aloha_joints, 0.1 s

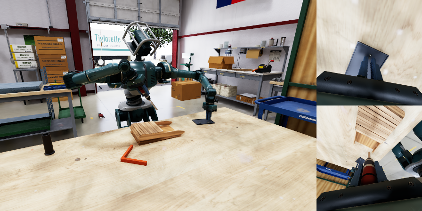R joints 90 57 -71 124 -66 73 -57, 358 -100 275, 0 58 -82, -82 -47 -33, 30. L joints 66 79 -85 104 -99 73 112, 389 421 26, 0 0 -100, 100 -7 0, 9. Torso joints 340. Base. Camera 1267 -503 512, -84 46 -30, 48 88 1
[1.154, 1.375, -1.485, 1.811, -1.732, 1.279, 1.955, 0.09, 1.568, 1.001, -1.239, 2.166, -1.152, 1.270, -1.001, 0.27, 0.340, 0.000, 0.000, 0.000]

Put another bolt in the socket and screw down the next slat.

[1.146, 1.367, -1.489, 1.800, -1.737, 1.268, 1.961, 0.09, 1.569, 1.002, -1.238, 2.165, -1.150, 1.270, -1.002, 0.00, 0.340, 0.000, 0.000, 0.000]
